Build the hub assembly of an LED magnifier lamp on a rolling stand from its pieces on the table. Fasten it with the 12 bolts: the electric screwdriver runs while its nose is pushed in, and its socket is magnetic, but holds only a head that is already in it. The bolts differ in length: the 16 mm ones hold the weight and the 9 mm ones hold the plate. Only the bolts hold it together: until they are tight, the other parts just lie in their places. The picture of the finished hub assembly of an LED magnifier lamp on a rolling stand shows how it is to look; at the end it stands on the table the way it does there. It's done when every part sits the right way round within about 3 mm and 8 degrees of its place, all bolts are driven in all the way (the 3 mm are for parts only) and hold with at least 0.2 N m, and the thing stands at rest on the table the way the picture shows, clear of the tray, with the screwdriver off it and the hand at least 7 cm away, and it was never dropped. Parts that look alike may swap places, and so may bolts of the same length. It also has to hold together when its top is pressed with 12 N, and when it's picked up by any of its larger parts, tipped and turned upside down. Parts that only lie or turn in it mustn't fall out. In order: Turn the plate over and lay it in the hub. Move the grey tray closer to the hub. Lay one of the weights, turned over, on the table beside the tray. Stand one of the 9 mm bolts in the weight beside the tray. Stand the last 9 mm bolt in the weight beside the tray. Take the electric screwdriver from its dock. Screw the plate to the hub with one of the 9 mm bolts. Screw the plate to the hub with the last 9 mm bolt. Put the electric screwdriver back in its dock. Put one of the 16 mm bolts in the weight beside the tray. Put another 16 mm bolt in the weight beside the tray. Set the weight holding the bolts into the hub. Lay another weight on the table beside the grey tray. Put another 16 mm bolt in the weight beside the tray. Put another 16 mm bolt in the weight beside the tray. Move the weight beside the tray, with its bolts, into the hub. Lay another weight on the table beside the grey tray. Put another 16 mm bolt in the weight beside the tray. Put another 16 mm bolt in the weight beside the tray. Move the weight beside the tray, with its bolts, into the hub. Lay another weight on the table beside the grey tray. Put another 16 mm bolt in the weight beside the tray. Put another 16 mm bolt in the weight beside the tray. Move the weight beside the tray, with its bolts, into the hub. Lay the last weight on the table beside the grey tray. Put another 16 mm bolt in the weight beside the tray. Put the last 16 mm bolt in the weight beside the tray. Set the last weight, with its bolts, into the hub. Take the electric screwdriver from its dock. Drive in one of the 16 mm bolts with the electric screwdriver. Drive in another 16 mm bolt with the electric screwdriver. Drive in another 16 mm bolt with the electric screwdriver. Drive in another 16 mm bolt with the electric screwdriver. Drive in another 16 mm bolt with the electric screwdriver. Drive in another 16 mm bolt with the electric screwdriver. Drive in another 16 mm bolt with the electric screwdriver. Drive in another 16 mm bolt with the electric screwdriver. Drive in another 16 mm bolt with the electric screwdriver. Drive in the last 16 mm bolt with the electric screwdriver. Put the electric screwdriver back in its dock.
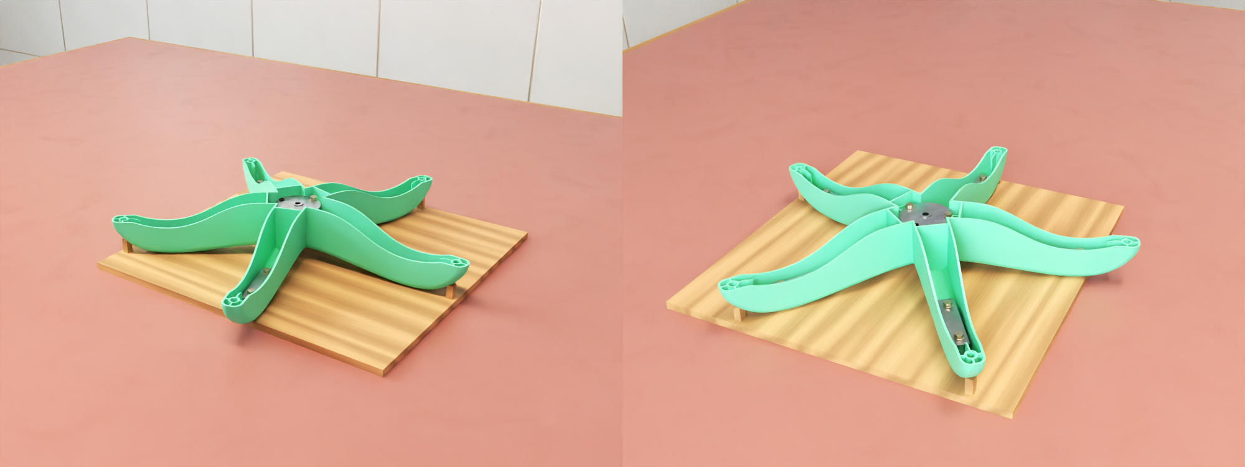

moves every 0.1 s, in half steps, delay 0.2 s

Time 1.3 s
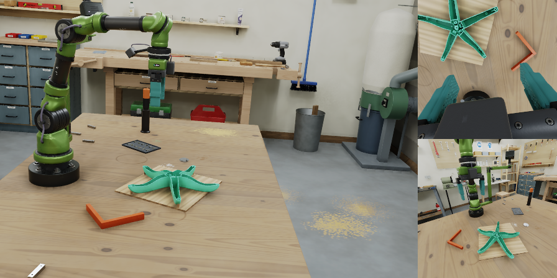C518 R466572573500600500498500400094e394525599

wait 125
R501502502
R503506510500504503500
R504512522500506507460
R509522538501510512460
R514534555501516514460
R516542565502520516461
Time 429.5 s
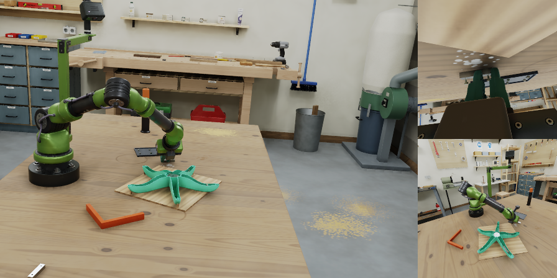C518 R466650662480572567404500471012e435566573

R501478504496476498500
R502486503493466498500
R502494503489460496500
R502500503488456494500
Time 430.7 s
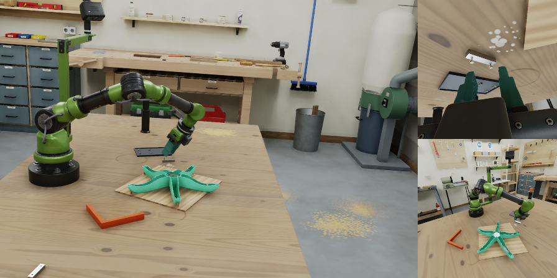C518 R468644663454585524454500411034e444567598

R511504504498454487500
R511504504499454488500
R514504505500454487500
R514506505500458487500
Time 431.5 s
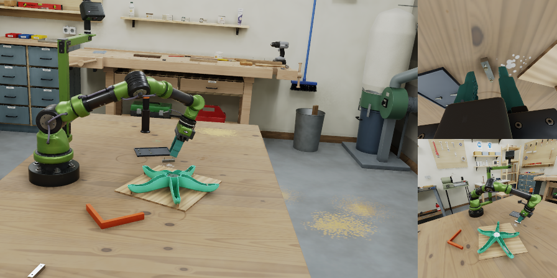C518 R474646665466594493521500402034e444567614

hold
hold
R500500500500500500500
hold
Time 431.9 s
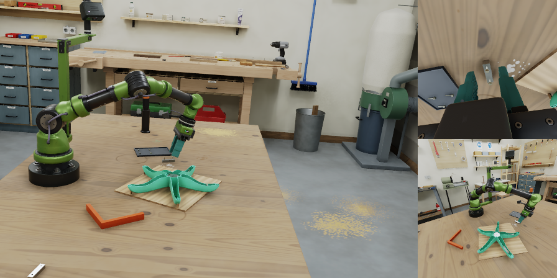C518 R474646666469595491529500404034e444567615

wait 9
R500500500500500500490
R500504500
R498510501500502500500
R498516501
R500520500500502500500
R499520498
R500516500
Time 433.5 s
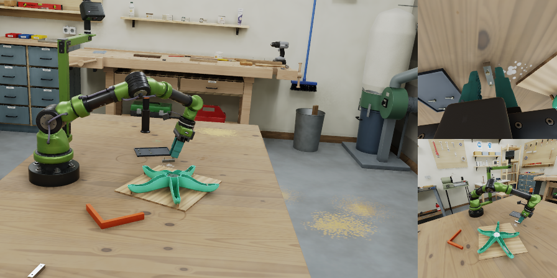C518 R474648666469595491528500404024e444568615

R502510499
R500508500
hold
hold
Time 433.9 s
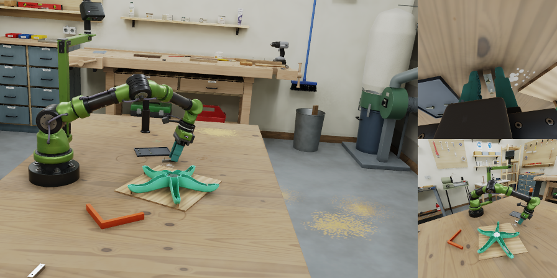C518 R474652666469595491527500404024e445570615

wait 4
R500500500500500500476
hold
hold
hold
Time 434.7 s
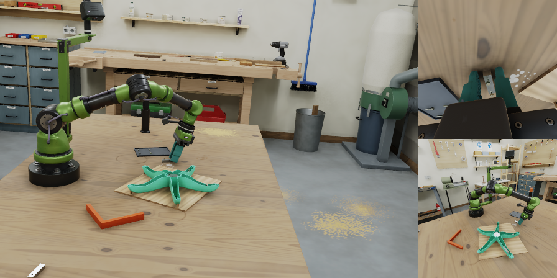C518 R474653666469595491527500404024e445570615

hold
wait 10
R500496500
R500490500
R500480500
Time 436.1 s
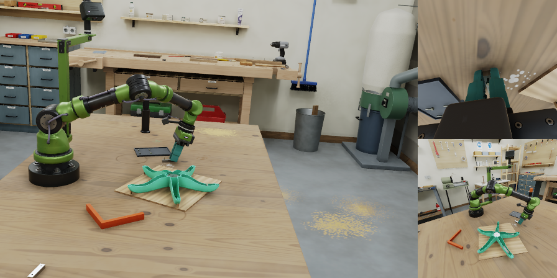C518 R474652666469595491527500404011e445570615

R502470499
R502464496500504500500
R501460492500506500500
R503460478500510497500
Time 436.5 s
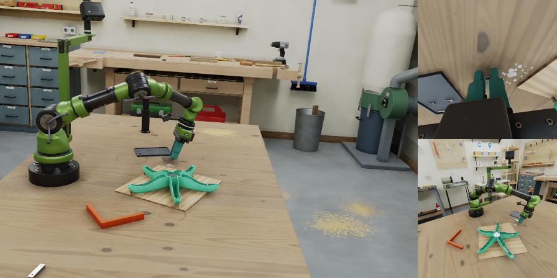C518 R474648666469595491527500404011e444568615

R505464464500518497500e488472457
R507470450499526496500
R508474441501532494500
R506478435501534494500
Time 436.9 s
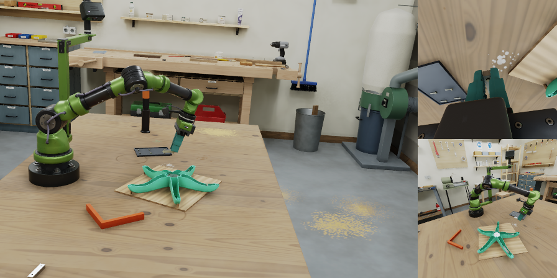C518 R475640661470595494518500402011e442562609

R506482435500534493500
R506484435498534494500
R506484435498534494500e470476450
R506484435498534494500
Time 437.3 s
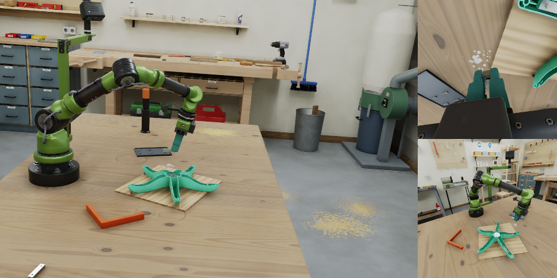C518 R476635647475597502493500400011e436554597

R505486436498534494500
R506488438498534494500
R507490440498534494500
R506492441496534495500
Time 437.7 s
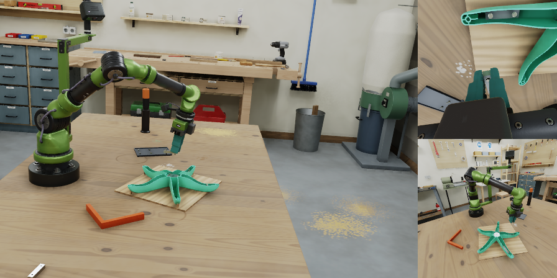C518 R478632633481598507467500406011e429549587

R506492441496534495500
R506492438495534494500e470486477
R506492438495534494500
R507494440495534496500
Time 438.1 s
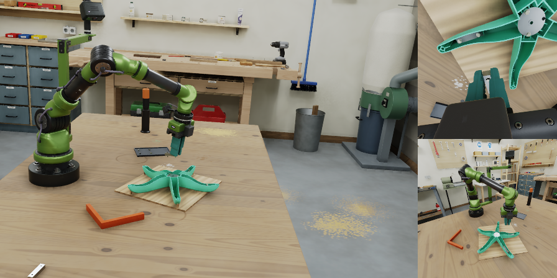C518 R479630619487599509443500418011e422544582

R506496438495534496500
R506498438494534495500
R506500438494534495500
R506500438495534496500
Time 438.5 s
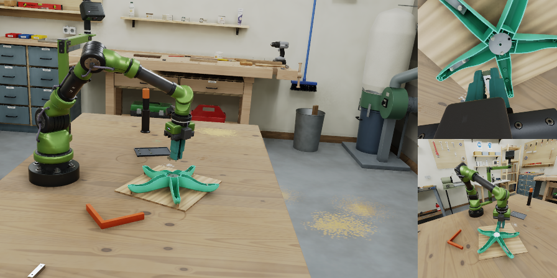C518 R480628606493599508424500435011e416541578

R505502436493534498500
R506504438493532498500e492502486
R506508438493532498500
R504512445496528498500
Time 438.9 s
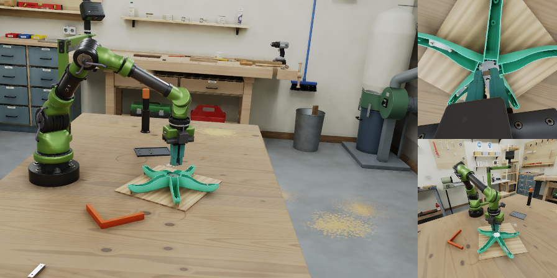C518 R481628592498600504409500458011e413539577

R504512455496522498500
R503512470496516498500
R500510487497508500500
R499506496
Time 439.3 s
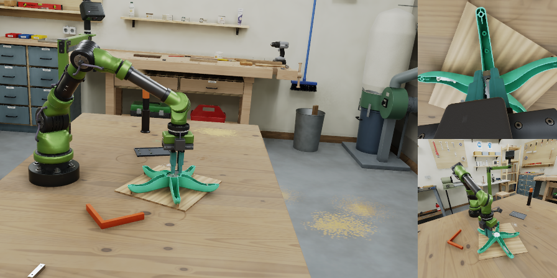C518 R482631579500600501402500478011e412541574

hold
hold
hold
hold
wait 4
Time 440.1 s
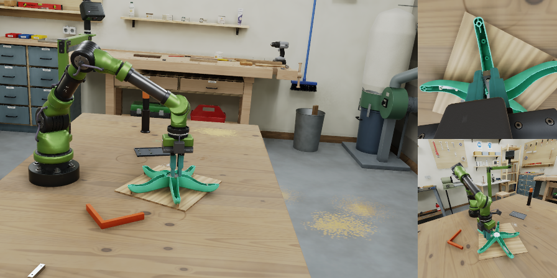C518 R483632578500600499402500481011e412541574

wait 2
R501504494
R503508488
R504516479
R505524474
R506528475
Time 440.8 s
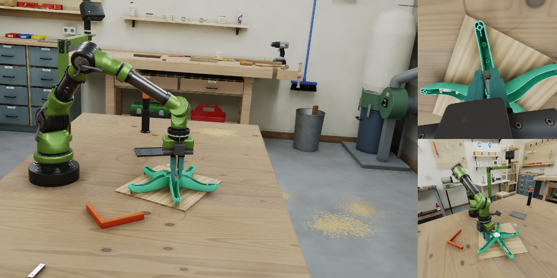C518 R483634576500600500402500481011e413542573

R506528481
R503524490
R500524497
R499520498
